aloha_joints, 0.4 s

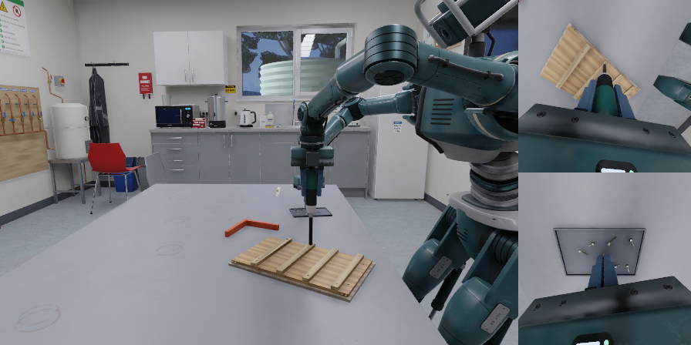R joints 85 57 -119 99 -99 58 -67, 428 -311 27, 1 0 -100, 93 37 1, 2. L joints 105 19 -115 95 -76 69 -20, 450 54 178, -1 0 -100, -100 1 1, 30. Torso joints 406. Base. Camera 529 948 404, 7 -98 -19, -100 -7 -1
[1.834, 0.333, -2.013, 1.666, -1.334, 1.201, -0.345, 0.28, 1.490, 0.987, -2.076, 1.721, -1.721, 1.008, -1.161, 0.01, 0.406, 0.000, 0.000, 0.000]

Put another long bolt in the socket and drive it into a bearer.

[1.811, 0.491, -1.991, 1.745, -1.345, 1.112, -0.420, 0.00, 1.536, 1.008, -2.008, 1.832, -1.654, 1.046, -1.102, 0.00, 0.406, 0.000, 0.000, 0.000]
